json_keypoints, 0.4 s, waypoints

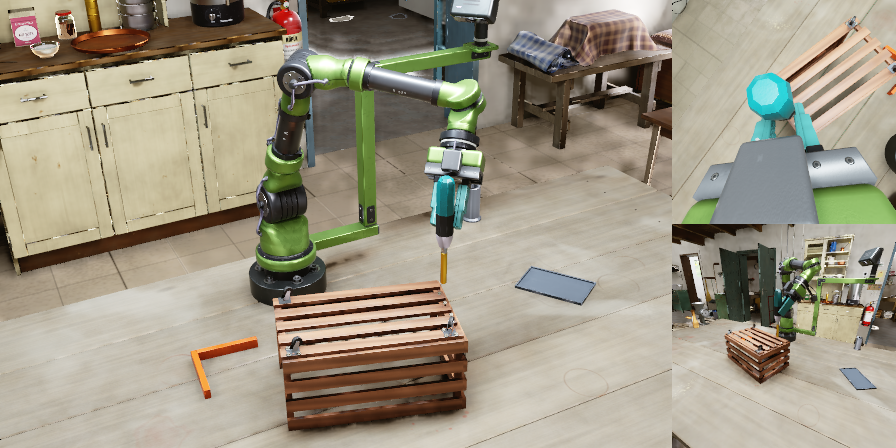R 408 151 310, 43 -43 -80, -70 -71 1, 29. Camera 1514 -548 981, -81 36 -46, 42 90 -4
{"arm": {"points": [356.6, 202.1, 405.3, 425.3, 168.1, 309.7, 390.6, 133.0, 310.0]}}

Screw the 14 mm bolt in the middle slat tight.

{"arm": {"points": [371.6, 197.9, 398.0, 429.6, 153.0, 302.5, 415.4, 138.9, 302.6]}}
